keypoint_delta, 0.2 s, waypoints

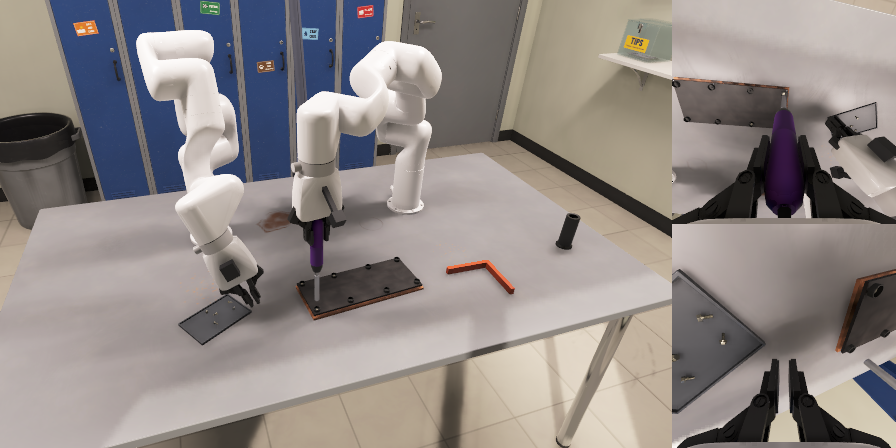R -191 753 862, 43 90 -10, 88 -39 28, 10. L -31 566 863, 0 100 0, -88 0 -48, 30. Camera 816, 1 54 84, 100 -2 0

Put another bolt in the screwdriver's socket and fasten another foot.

R491498493497501497494505506 L500499500526500514474500486
